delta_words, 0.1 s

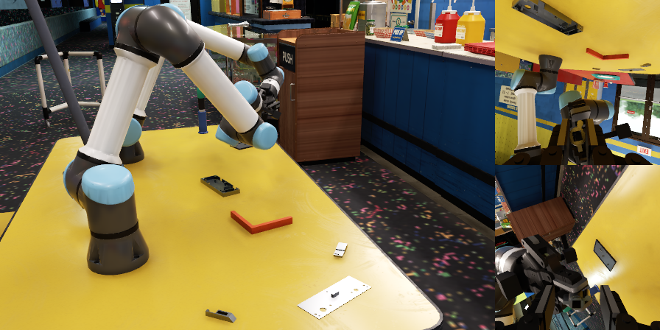R 26 393 1713, 17 42 89, -42 85 -32, 43. L 28 400 1763, -27 30 -92, 96 13 -24, 15. Camera 618, -1 32 95, 100 3 0

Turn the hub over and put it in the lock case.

R right 0 tipaway 0 close 21 L right 0 close 14
